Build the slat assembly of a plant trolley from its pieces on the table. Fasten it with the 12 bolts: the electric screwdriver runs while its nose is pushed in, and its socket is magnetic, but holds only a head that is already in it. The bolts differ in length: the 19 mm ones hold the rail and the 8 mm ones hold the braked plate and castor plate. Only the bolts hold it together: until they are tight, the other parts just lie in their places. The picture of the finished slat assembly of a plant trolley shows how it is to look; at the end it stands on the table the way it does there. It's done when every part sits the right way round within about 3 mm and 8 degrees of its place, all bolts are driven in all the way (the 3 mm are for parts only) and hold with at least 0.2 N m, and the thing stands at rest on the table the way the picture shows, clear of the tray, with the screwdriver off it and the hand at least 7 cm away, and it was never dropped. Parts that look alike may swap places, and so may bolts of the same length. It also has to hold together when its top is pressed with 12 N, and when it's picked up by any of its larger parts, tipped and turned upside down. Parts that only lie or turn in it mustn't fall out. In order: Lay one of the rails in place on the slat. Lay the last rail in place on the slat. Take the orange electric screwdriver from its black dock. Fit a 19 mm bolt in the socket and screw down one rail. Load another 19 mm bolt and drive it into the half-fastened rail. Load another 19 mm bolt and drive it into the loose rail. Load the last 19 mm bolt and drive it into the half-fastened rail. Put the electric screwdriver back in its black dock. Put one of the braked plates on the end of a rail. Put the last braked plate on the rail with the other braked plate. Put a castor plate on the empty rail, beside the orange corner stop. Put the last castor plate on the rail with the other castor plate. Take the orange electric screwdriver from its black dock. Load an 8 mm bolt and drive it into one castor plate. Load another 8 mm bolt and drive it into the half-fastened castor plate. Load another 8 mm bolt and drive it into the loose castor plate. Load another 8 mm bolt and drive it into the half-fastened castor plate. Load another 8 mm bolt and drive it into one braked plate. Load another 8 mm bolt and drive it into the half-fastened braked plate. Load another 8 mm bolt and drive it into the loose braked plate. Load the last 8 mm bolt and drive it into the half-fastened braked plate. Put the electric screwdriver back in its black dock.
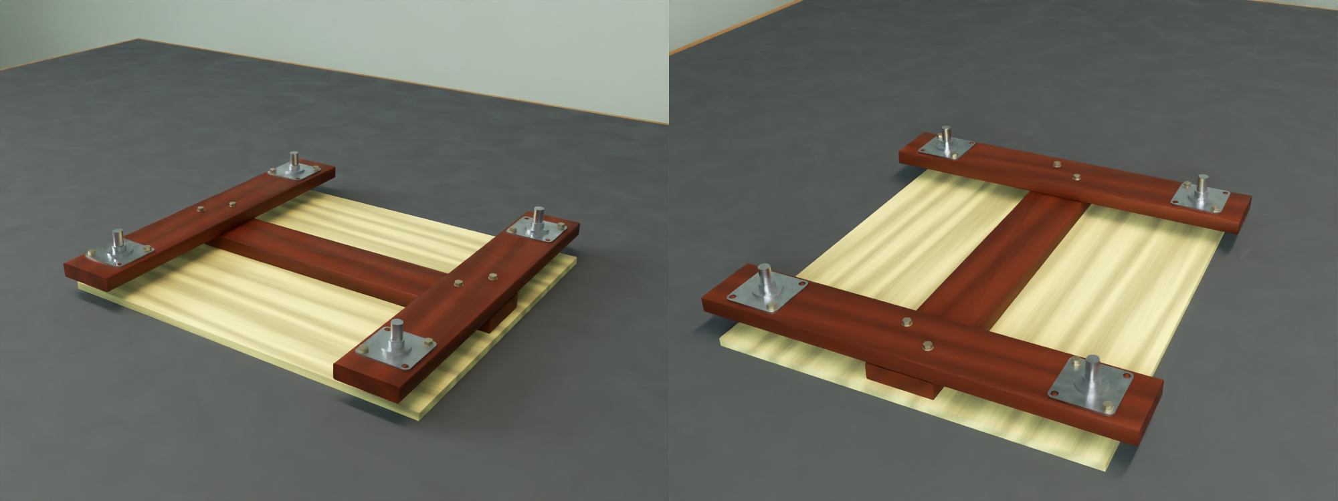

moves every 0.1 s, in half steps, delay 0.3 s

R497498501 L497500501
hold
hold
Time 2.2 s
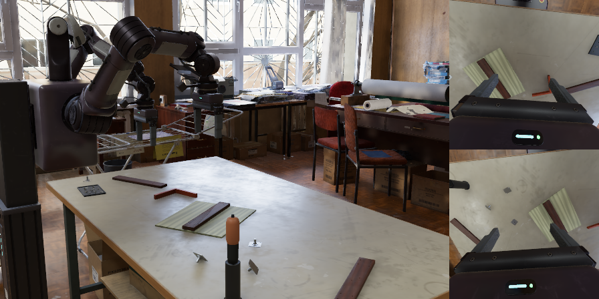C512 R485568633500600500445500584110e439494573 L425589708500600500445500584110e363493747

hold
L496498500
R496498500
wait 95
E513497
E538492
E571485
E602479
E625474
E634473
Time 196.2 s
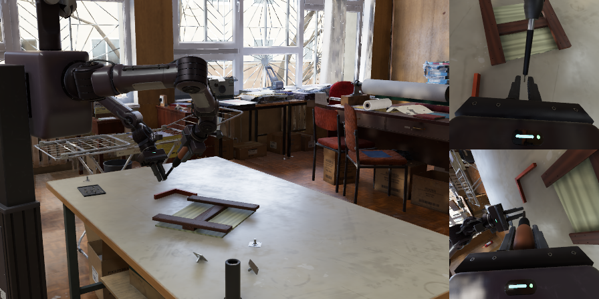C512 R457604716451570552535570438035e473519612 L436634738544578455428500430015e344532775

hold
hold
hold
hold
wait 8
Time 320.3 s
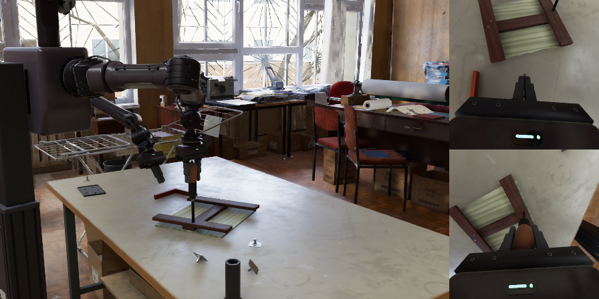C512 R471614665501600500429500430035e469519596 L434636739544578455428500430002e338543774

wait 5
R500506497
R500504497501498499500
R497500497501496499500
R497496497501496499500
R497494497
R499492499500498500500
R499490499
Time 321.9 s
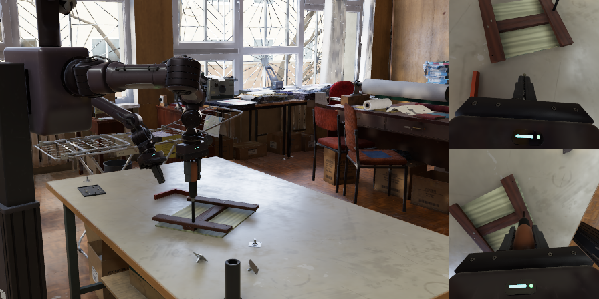C512 R471613665500600500431500428035e469518595 L435636739544578455428500430002e338543774

hold
hold
hold
hold
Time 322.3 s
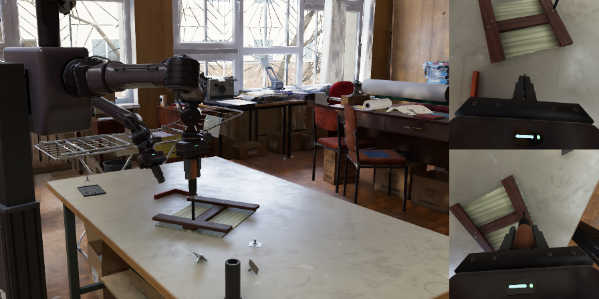C512 R471611665501600500431501428035e468518595 L435636739544578455428500430002e338542774

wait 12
R497496500
R497492500
R497484500
R494476506501500501500
R492470514503500503500e501486507
R488470530509500508500
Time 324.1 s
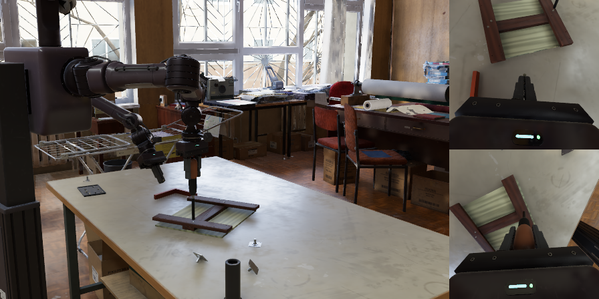C512 R471610665501600500431501428035e468518595 L435636739544578455428500430002e338543774

R481474551516502515500
R477484572521502521500
R474496587526502525500
R471498595531502528500
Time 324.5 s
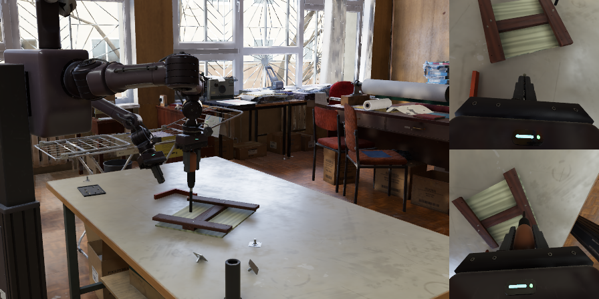C512 R469605670495600506431501428035e468516595 L435636739544578455428500430002e338543774

R470498596531502528500e513510532
R471496598530502529500
R473496599530502529500
R475496588529502528500
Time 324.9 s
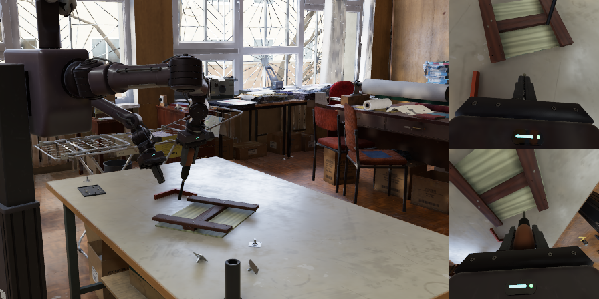C512 R464604689476594526430501429035e470518599 L435636739544578455428500430002e338543774

R478494577524502524500
R482496552519502518500
R486498531511502511500
R493498516507500504500
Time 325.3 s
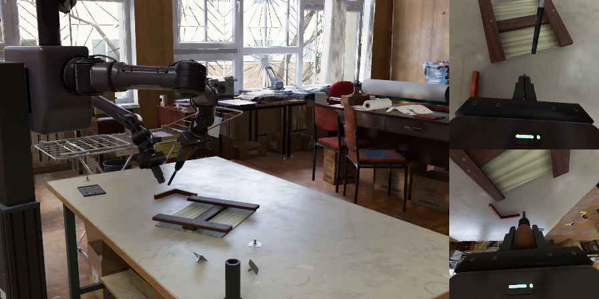C512 R458604710457579544429500430035e473522608 L435636739544578455428500430002e339542773

R496498504504500501500
L497498500
hold
hold
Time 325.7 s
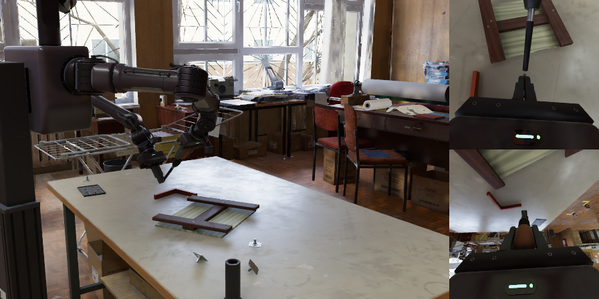C512 R456604717452572550428501430035e473525611 L435636739544578455428500430002e338542773

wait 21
L500494497
L504490499
L506490497
L503492497
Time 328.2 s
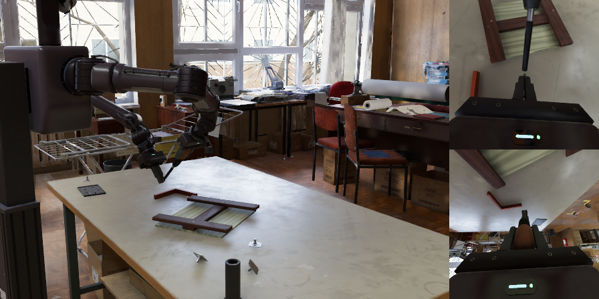C512 R456604717452572551428501431035e473526611 L435636739544578455428500430002e338542773

L501494496
hold
L499498499
hold
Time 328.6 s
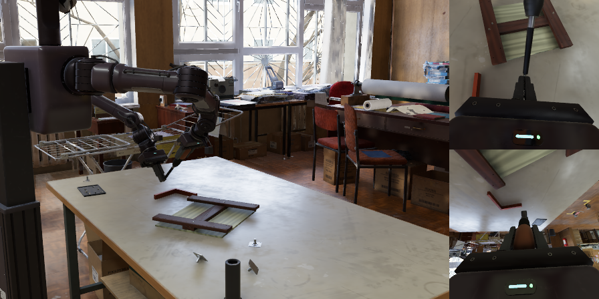C512 R456604717452572551428501431035e473526611 L436635739544578455428500430002e339541773

L499496501
L496494501
hold
L494496497
L496496496
R497496500 L497498494
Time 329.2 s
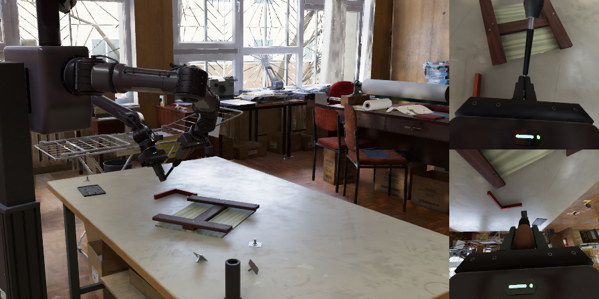C512 R457604717452571551428501431035e473526611 L436634739544578455428500430002e339541774

R497496500504494496500 L500500494
R497498500513482487500 L503500497
R496498499518476484500
R496496499520474483500e503490508 L501496501
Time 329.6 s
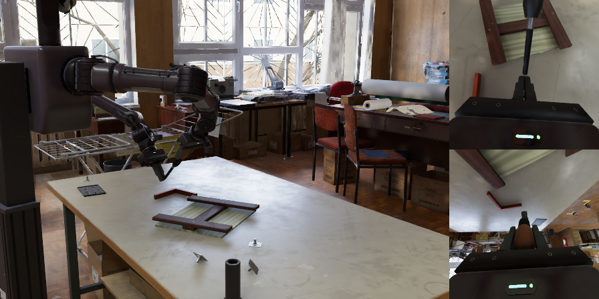C512 R456604717452572551428501431035e473526611 L436634739544578455428500430002e339541774

R494496500518472481500 Le506504500
R494498500518472481500e503492511 L499496499
R494498497520472483500 L497496497
R496496499518472481500 L500492497
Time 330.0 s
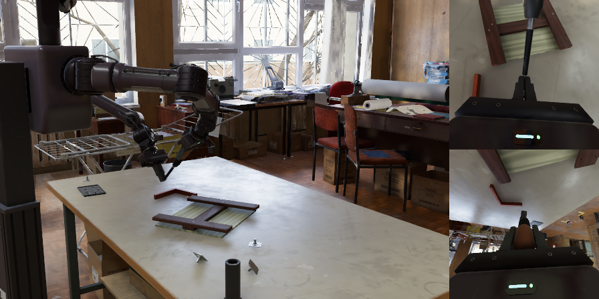C512 R457604717452571551441517421035e473524611 L436634738544578455428500431002e340541773

R493500499518472481500
R496500499518472481500
R496498499518472481500 L500496497
R494498500518472481500
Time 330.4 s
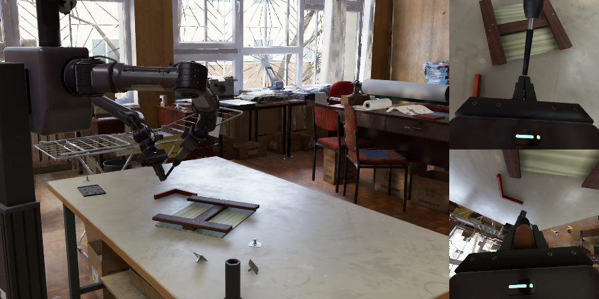C512 R457604717452571551463537415035e473522611 L436634738544578455428500430002e339541774

R493498499518472481500
R493498499518472481500
R496498499518472481500
R497498497517472483500
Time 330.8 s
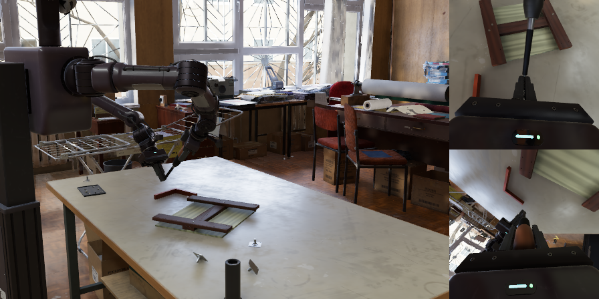C512 R457604716452571552488553416035e473521611 L436634738544578455428500430002e339541774

R497498497517472483500
R496498499518472481500
R496498499518472481500
R496498499518472481500
